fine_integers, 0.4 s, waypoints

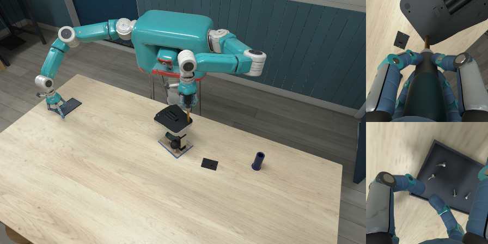R 414 -627 33, 0 0 -100, -79 61 0, 12, tips 0 -13 111, 94 0 111, 0 13 111, -92 0 112. L 444 209 334, 0 1 -100, -34 -94 -1, 22, tips 0 17 123, 16 0 123, 0 -19 122, -18 0 122. Base. Camera 1212 430 1079, -64 -21 -74, -29 96 -1
41439,-62725,3315,13901,-28166,-51,1217,0,-1273,11082,9395,0,11059,0,1285,11088,-9188,0,11231,44370,20878,33392,-30804,5415,7,2206,0,1663,12269,1587,0,12276,0,-1884,12198,-1829,0,12181,0,0,0

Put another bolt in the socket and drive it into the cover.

41483,-62731,3241,13894,-28154,-54,1240,0,-1321,11087,9676,0,10792,0,1294,11083,-9582,0,10837,44318,20940,32814,-30800,5423,63,758,100,-433,10979,-1513,-800,10176,0,1316,9998,1075,-800,10381,20,0,0
